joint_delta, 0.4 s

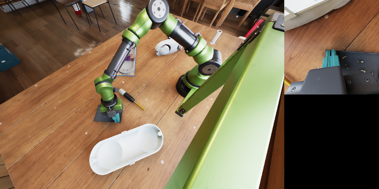R joints -21 57 53 92 -42 54 -79, 203 442 19, -29 24 -93, 65 76 0, 2. Camera 21 450 528, 30 -36 -88, -77 -64 0

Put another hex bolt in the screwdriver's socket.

R502493504502502504499498
